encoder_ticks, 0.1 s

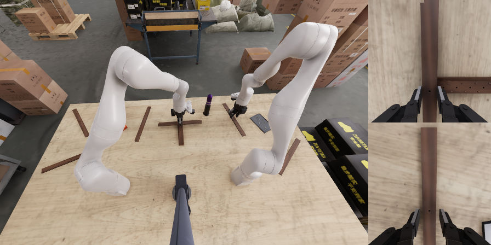R joints -17 38 -7 111 9 31 16, 470 -415 38, 0 0 -100, 21 -98 0, 38. L joints 48 45 9 92 -9 44 55, 441 -16 50, 1 0 -100, -100 0 -1, 28. Camera -89 -5 814, 56 -4 -83, -7 -100 0
1858,2485,1970,3313,2145,2400,2231,38,2589,2557,2149,3090,1949,2552,2673,28

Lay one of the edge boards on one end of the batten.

1858,2485,1970,3313,2145,2400,2231,37,2590,2566,2149,3084,1950,2557,2671,18
